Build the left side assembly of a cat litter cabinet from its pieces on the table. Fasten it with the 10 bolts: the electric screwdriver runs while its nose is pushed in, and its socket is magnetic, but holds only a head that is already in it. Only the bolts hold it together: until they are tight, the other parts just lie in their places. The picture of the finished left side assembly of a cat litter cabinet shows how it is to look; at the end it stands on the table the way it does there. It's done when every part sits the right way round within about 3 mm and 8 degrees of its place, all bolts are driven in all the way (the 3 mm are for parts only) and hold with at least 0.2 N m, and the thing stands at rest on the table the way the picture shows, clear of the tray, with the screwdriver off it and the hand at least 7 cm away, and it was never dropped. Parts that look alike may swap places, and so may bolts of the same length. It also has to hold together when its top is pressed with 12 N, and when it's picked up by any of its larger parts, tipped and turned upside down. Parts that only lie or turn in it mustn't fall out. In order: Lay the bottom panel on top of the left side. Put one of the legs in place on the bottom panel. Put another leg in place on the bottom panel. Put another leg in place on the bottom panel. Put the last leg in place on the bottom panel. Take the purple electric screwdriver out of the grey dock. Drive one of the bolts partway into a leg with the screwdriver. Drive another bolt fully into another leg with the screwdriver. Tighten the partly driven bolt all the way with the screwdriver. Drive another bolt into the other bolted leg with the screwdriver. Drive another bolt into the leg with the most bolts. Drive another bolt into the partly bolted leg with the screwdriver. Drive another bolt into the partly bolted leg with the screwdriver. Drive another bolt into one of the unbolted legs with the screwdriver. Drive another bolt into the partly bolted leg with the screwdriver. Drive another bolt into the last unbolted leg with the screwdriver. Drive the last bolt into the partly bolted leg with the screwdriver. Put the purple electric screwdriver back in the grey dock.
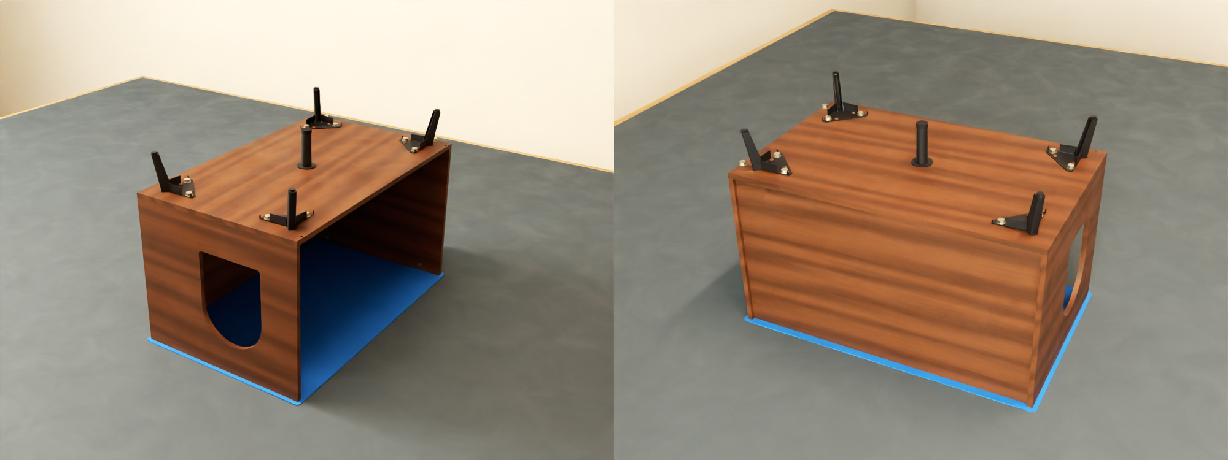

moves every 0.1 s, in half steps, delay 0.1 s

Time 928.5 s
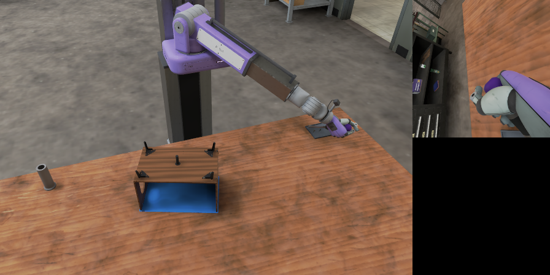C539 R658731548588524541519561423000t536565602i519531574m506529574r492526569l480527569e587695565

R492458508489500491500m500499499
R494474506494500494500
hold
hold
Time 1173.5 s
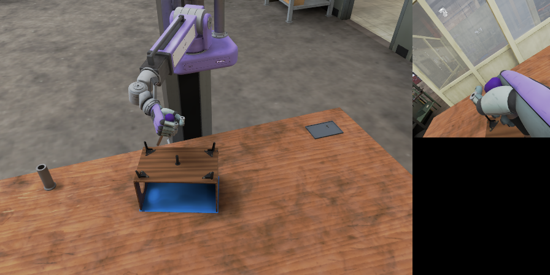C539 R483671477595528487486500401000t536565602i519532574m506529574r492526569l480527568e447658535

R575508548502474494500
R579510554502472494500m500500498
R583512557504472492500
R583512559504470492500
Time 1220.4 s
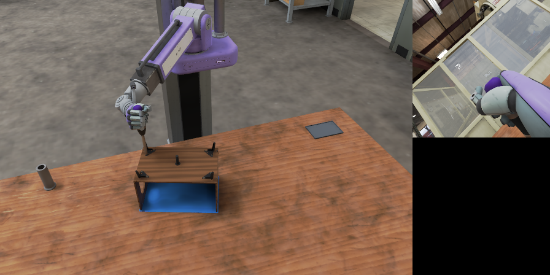C539 R453664482591487460458469415000t536565602i519532574m506528574r492526569l480527568e431676547

R504504496m499500499
R500506498502500500500
R498508500500500498500
R498508500500500496500m500501499
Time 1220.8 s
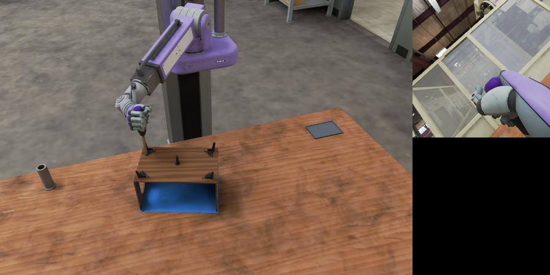C539 R454665482591488460458470414000t536565601i519532574m505528574r492526569l480527568e431676546

R498506500
hold
Rt499502499
hold
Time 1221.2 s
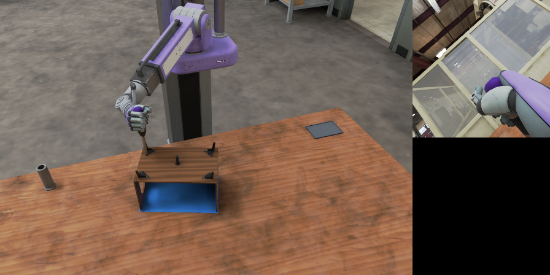C539 R453665482591488460458470414000t536565601i519532574m505529574r492526569l480527568e431676546

Rm501500499
hold
R500504500
hold
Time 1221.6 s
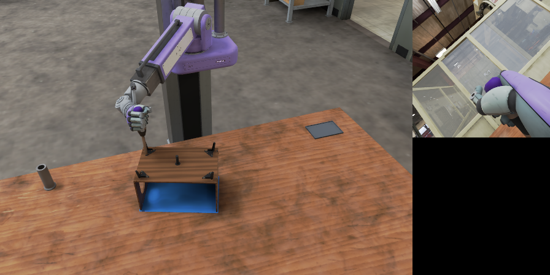C539 R453665482591488460458470414000t536565601i519532574m506529574r492526569l480527568e431676546

hold
R498504500i501498494
hold
Rm500499499
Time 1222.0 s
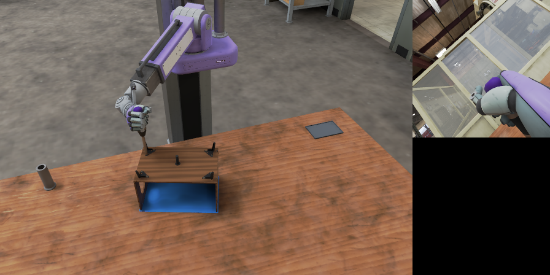C539 R453665482591488460458470414000t536565601i519531573m506529574r492526569l480527568e431676546

hold
R500506502
hold
Ri500499494
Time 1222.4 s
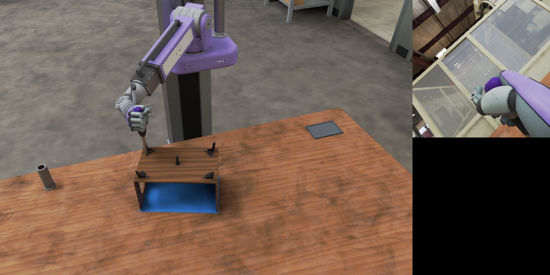C539 R453666482591488460458470414000t536565602i519531573m506528574r492526569l480527568e431677546

R498504500
Rm499500499r499503484
Rt498503499
Ri501500495
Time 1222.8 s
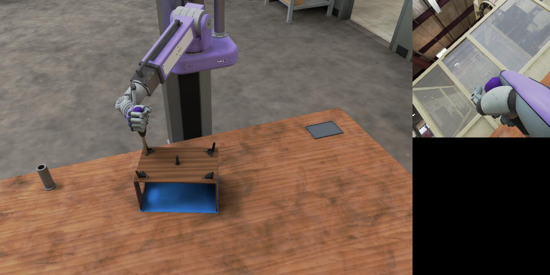C539 R453666482591488460458470414000t536565602i519531573m505528574r492526569l480527568e431677546

R498506500
hold
hold
hold
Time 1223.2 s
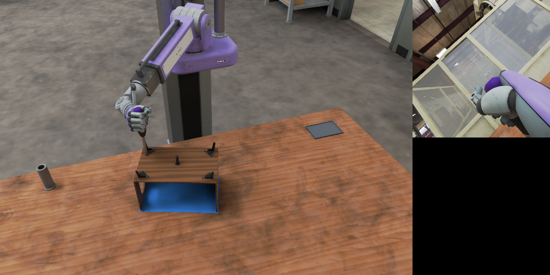C539 R453666482591488460458470414000t536565602i519532574m505529574r492526569l480527568e431677546

Rm501501499
hold
hold
hold
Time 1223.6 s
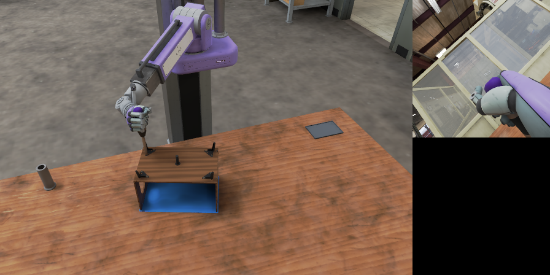C539 R453666482591488460458470414000t536565602i519532574m506529574r492526569l480527568e431677546

Rr500503484
R500506500m500500499
hold
hold
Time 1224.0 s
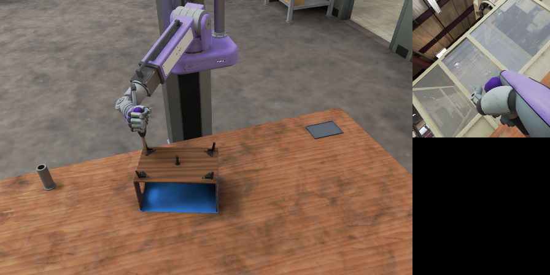C539 R453666482591488460458470414000t536565602i519532574m506529574r492526569l480527568e431677546

hold
hold
R498506500t498503498m500499499
hold
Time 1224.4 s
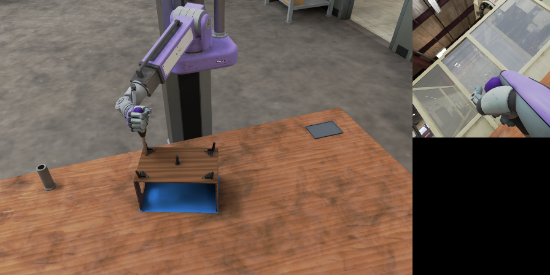C539 R453666482591488460458470414000t536565602i519532574m506529574r492526569l480527568e431677546

hold
hold
hold
hold
